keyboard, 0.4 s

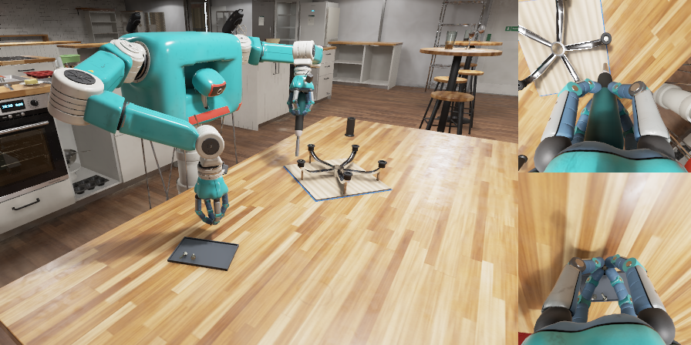R -122 468 746, 0 100 0, 47 0 -88, 7, tips 0 -10 123, 10 0 123, 0 11 123, -11 0 123. L 148 288 1172, -4 95 -31, -59 -27 -76, 25, tips 0 16 122, 15 0 122, 0 -22 122, -23 0 122. Base. Camera 512, 0 41 91, 100 0 0

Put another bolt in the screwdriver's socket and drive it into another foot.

R> d48 f5 w66 e1 x7 L> a49 f64 s41 k22 e14 j3 x15 thumb 0 1 0 ring 1 0 0
